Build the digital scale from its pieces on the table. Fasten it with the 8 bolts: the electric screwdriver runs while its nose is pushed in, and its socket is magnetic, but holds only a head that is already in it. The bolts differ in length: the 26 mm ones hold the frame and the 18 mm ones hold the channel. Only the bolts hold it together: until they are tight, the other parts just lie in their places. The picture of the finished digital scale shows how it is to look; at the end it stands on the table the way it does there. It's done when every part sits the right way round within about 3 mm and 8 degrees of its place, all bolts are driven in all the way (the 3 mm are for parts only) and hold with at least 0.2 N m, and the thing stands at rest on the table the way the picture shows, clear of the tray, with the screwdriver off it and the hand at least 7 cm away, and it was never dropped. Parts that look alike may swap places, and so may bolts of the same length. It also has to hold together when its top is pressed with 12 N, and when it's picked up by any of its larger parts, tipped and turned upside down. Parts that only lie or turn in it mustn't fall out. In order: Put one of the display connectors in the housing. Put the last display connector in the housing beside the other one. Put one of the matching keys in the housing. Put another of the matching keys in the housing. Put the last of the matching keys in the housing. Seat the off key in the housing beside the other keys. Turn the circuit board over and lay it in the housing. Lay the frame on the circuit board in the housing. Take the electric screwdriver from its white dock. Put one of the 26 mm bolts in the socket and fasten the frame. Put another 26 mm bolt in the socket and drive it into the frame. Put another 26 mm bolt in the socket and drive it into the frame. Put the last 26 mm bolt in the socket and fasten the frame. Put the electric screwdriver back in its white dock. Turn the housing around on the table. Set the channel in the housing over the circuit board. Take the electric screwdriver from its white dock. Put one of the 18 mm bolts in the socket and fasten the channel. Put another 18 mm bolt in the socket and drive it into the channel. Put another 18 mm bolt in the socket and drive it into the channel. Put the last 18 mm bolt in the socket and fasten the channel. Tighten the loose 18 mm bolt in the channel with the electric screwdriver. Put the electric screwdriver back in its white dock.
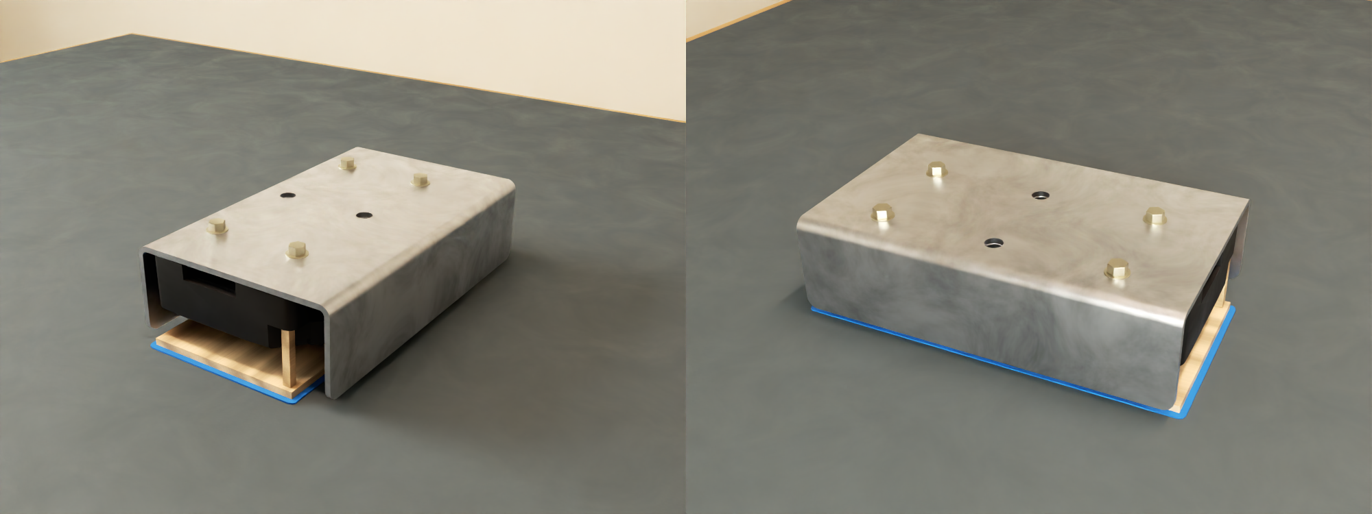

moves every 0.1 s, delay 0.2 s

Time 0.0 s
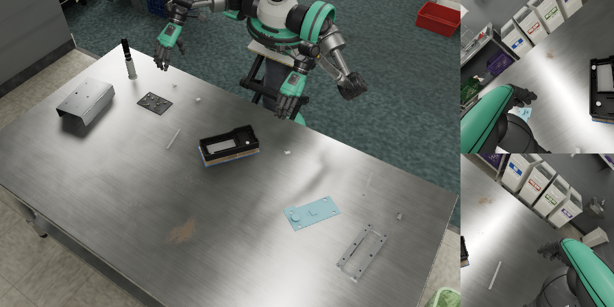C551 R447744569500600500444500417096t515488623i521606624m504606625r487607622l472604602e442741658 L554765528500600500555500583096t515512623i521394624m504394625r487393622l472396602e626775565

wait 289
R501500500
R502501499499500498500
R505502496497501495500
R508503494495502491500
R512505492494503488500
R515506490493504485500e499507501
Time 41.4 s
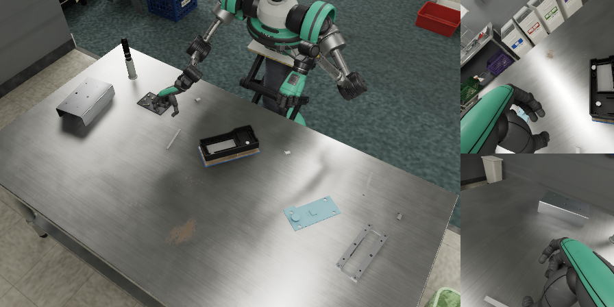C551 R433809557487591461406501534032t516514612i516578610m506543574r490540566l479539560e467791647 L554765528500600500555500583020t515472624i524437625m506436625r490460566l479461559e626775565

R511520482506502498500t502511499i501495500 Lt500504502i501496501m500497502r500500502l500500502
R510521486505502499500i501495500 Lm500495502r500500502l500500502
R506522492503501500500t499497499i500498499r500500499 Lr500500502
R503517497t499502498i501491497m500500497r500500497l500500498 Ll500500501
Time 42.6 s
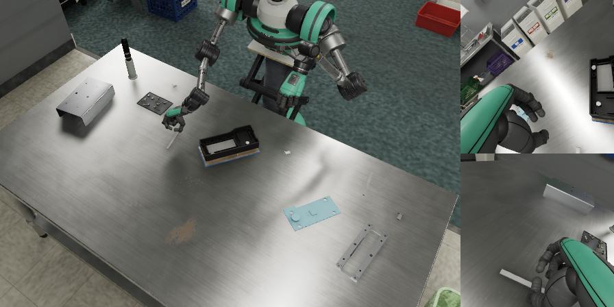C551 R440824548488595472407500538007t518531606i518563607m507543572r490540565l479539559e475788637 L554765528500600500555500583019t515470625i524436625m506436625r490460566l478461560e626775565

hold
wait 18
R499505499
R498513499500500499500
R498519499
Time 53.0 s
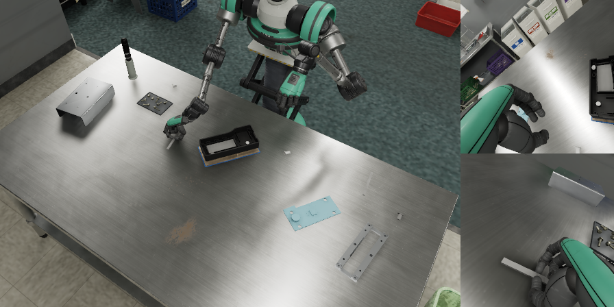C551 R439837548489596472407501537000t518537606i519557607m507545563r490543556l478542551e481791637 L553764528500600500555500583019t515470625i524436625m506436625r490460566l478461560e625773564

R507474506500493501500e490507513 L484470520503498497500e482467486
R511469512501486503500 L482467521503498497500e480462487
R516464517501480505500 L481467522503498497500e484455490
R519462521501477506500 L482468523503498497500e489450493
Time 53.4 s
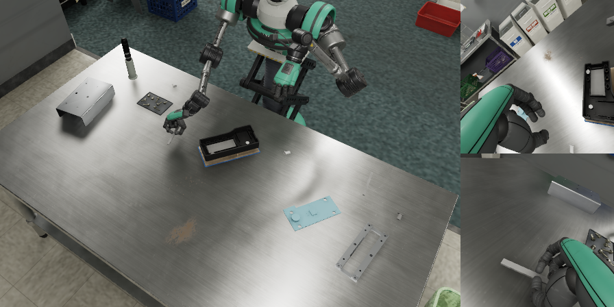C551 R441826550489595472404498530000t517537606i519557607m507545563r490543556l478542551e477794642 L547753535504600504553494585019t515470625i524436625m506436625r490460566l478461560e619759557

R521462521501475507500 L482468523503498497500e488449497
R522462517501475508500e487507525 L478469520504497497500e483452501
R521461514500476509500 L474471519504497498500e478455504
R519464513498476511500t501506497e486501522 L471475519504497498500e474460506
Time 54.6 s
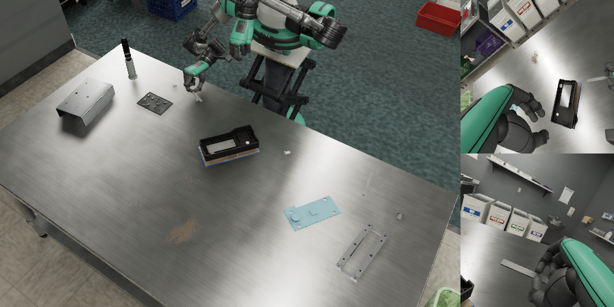C551 R464781566480581445436446445000t517537606i519557607m507545563r490543556l478542551e456797675 L507728557513597521540475588019t515470625i524436625m506436625r490460566l478461560e587708566

R509481499483484512500 L462524497501497502500
R508481498482485511500 L463525498501497502500
R508482497481485511500 L468527500501498502500
R508482497481485511500 L477531503501498501500e485511501
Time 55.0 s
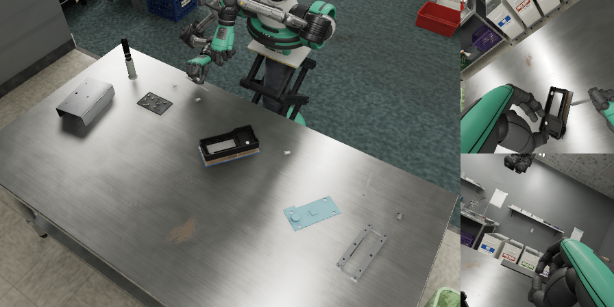C551 R469771565483561423462423448000t517537606i519557607m507545563r490543556l478542551e453795687 L490736557511596524536474589019t515470625i524436625m506436625r490460566l478461560e573711569

R508484497483486510500e506507512 L487531504
R506488497487489508500 L496524504500500501500
R504494498492493505500 L500516502
L501505501
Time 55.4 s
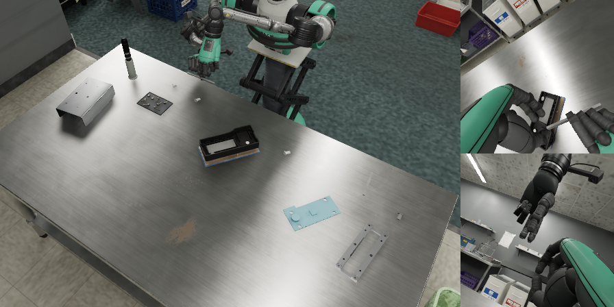C551 R473762563493537407485408464000t517537606i519556607m507545563r490543556l478542551e455798692 L481748558509596526534473590019t515470625i524436625m506436625r490460566l478461560e569716568

R500499500
hold
hold
hold
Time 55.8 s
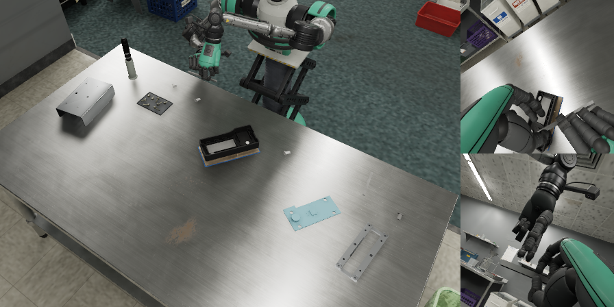C551 R474761563496532405489406468000t517537606i519556607m507545563r490543556l478542551e456799692 L481751559509596526535473590019t515470625i524436625m506436625r490460566l478461560e570717568

hold
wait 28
L501504501497501503500
L503511503495504506500e517500492
L504514504495504506500
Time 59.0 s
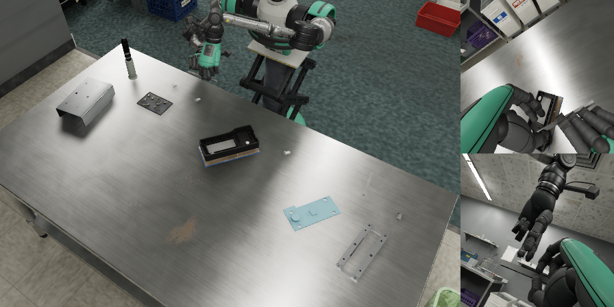C551 R474761563496532405489406468000t517537606i519556607m507545563r490543556l478542551e456799692 L481751559508596525535474590019t515470625i524436625m506436625r490460566l478461560e571717567

L503513504496503505500
L501511503
L501510503
L501506502
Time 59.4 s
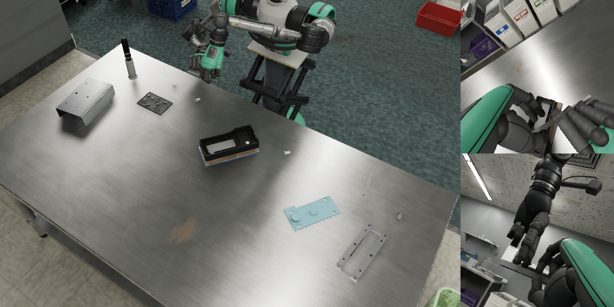C551 R474761563496532405489406468000t517537606i519556607m507545563r490543556l478542551e456799692 L482757560502598518541483589019t515470625i524436625m506436625r490460566l478461560e577718564

hold
L500500500
hold
hold
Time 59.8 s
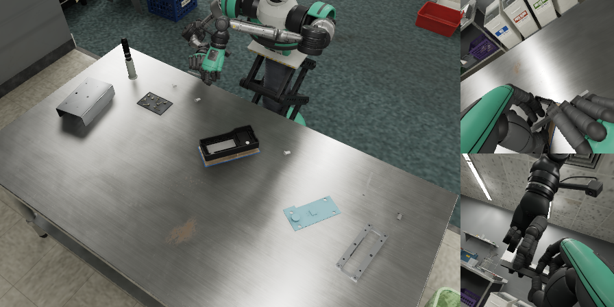C551 R474761563496532405489406468000t517537606i519556607m507545563r490543556l478542551e456799692 L482759560502598518541483589019t515470625i524436625m506436625r490460566l478461560e577719564

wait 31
Lt500495500i500504500m500504500
Li500505500m500505500
L499499500t500494500i500506500m500505500
Lt500494500i500506500m500505500
Lt500495500i500506500m500505500
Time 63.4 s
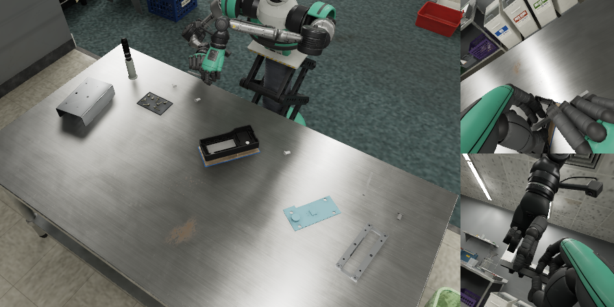C551 R474761563496532405489406468000t517537606i519556607m507545563r490543556l478542551e456799692 L482759560502598518541483589011t515466625i524440626m506440625r490460566l478461560e577719564

Lt500495500i500506500m500505500
Lt500499500i499502500m500505500
Lt500495499i499503499m500501499
Rt502506496 L500500501t500490497i498505498m500502498r500499499l501500498
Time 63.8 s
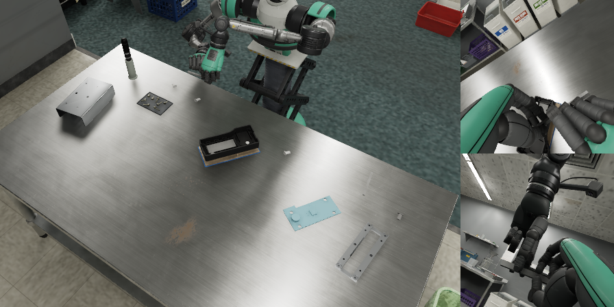C551 R474761563496532405489406468000t517537606i519556607m507545563r490543556l478542551e456799692 L482759560502598518541483589002t515462625i525445626m506445626r490460566l478461560e576719564

Lt501487496i499506498m500503498r500500497
Lt501489496m500504498l501500497
Ri501495498 Lr500500497
Lr500500497l501500497
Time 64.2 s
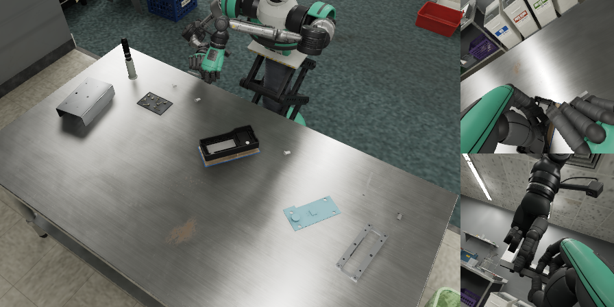C551 R474761563496532405489406468000t518536606i519556607m507545563r490543556l478542551e456799692 L482759560502598518541483589001t515461625i524445626m506445626r490460564l479461558e576719564

Lr500500497
Lr500500497l500500498
Lr500499497l500500498
Ll500500498
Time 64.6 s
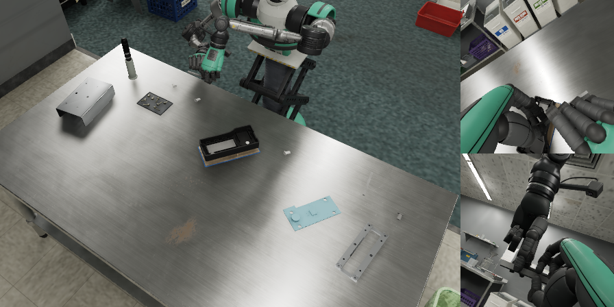C551 R474761563496532405489406468000t518536606i519556607m507545563r490543556l478542551e456799692 L482759560502598518541483589001t515460625i524445626m506445625r490460560l479461555e576719564

Lr500499498l500499498
hold
Lr500499499l500499499
Ll500499499
Lr499499499
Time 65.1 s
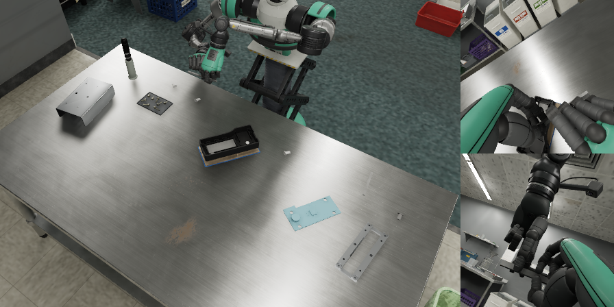C551 R474761563496532405489406468000t518536606i519556607m507545563r490543556l478542551e456799692 L482759560502598518541483589001t515460625i524445626m506445625r490458557l478459551e576719564

Rt501507497 Lr499499499l500499499
hold
Lr500499499
hold
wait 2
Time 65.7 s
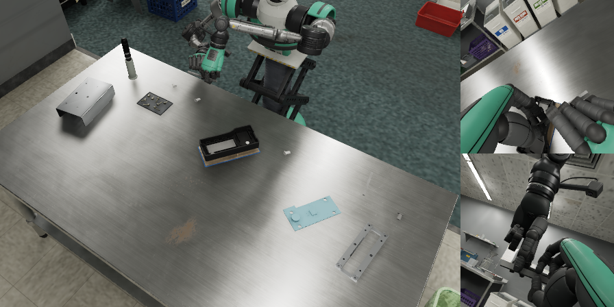C551 R474761563496532405489406468000t518537606i519556607m507545563r490543556l478542551e456799692 L482759560502598518541483589001t515460625i524445626m506445625r490457556l478458551e576719564

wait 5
Lt502491497
Li498507497
hold
hold
Lt501490497i499506498
hold
hold
hold
hold
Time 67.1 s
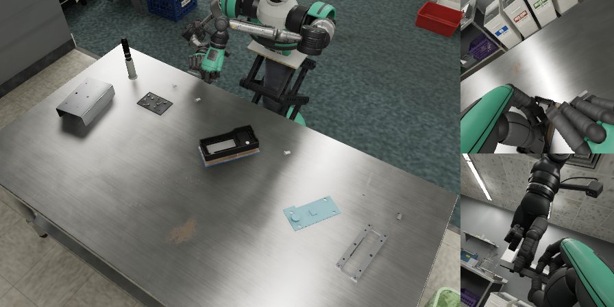C551 R474761563496532405489406468000t518537606i519556607m507545563r490543556l478542551e456799692 L482759560502598518541483589001t516461625i524445626m507445625r490457556l478458551e576719564

hold
hold
Lt502490497
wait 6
Lt501493498i498505499m500503499
Lt500497499i499502499m500501499
Lt500501500i500499500m500499500
Lt500501500
Lt500502500i500498500m500498500
Lt500502500i500497500m500497500
Lt500506500i500494500m500494500r500501502l500501501
Lt500508499i500492499m500492500
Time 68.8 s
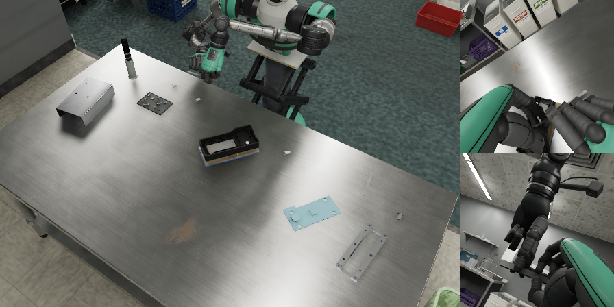C551 R474761563496532405489406468000t518537606i519556608m507545563r490543556l478542551e456799692 L482759560502598518541483589005t515463625i524443626m507443625r490457556l478458551e576719564

Li500495499m500495500r500500505l501502505
Lt500503500r500501504l501501504
Lt500501500r500501507l501502504
Li499500500l500501504
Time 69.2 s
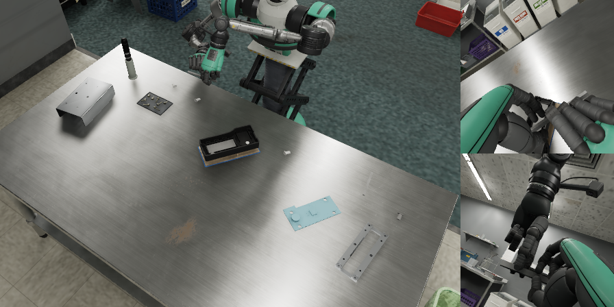C551 R474761563496532405489406468000t518537606i519556608m507545563r490543556l478542551e456799692 L482759560502598518541483589020t515471624i524436625m507436625r490458559l478460554e576719564

Ri501495497 Lr500501503l500500504
Lr500500502
hold
hold
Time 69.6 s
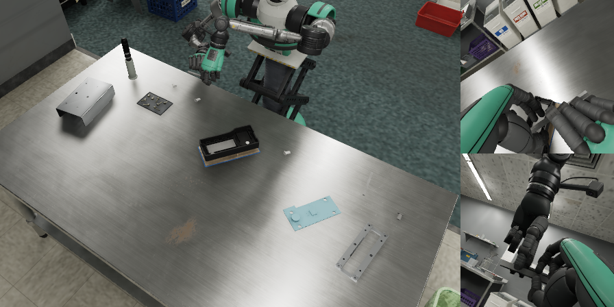C551 R474761563496532405489406468000t518537606i519556608m507545563r490543556l478542551e456799692 L482759560502598518541483589020t515471624i523436625m507436625r490460565l478461559e576719564

hold
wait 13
Rt502506497
hold
hold
